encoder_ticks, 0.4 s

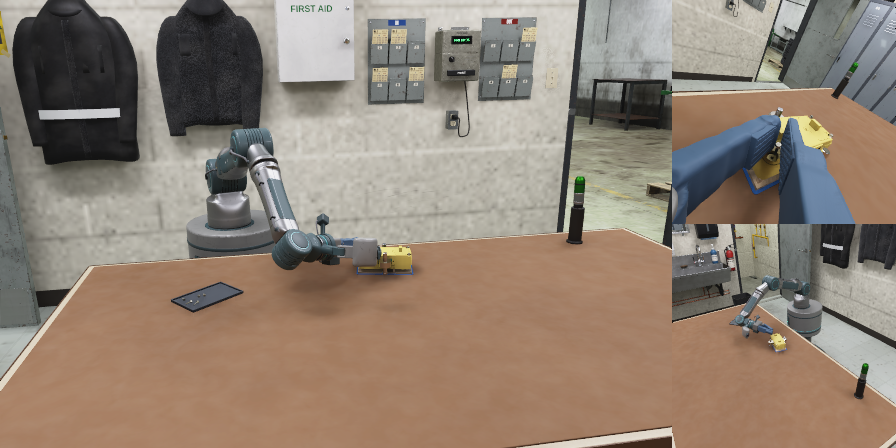R joints -44 63 65 68 99 41, 313 592 80, -89 41 -19, 39 91 12, 6. Torso joints 17. Base. Camera 1638 1038 550, -89 -35 -28, -36 93 -2
1544,2767,2784,2822,3174,2510,6,17,0,0,2048

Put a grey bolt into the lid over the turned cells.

1544,2773,2784,2821,3172,2505,0,17,0,0,2048
